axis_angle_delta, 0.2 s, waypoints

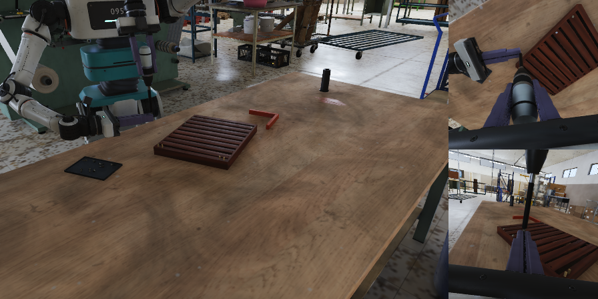R 441 -9 99, 0 100 -6, 100 0 0, 2. L 446 2 266, 34 0 -94, 0 100 0, 37. Base. Camera 1524 -322 559, -77 44 -47, 49 87 0

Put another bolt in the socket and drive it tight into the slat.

right position: 0.0 0.0 0.0; gripper: 0.0
left position: 0.0 -0.1 -0.4; gripper: 0.0
base: 0.0 0.0 0.0
